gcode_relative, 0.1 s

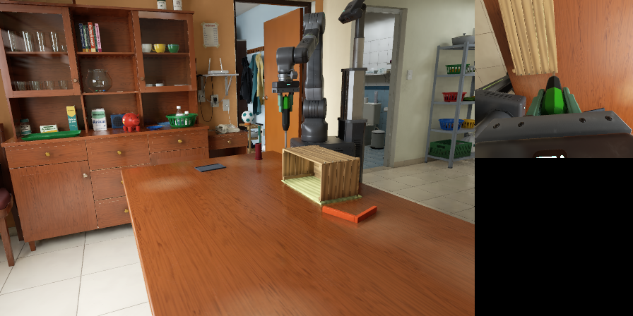R 303 333 1093, -1 0 -100, 97 26 -1, 35. Base. Camera 626 1699 1210, -7 -97 -23, -100 8 -3

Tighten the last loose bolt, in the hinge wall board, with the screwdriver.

G91 G1 X-0.1 Y0.0 Z-0.7 A0.0 B0.0 C0.0 S0.0
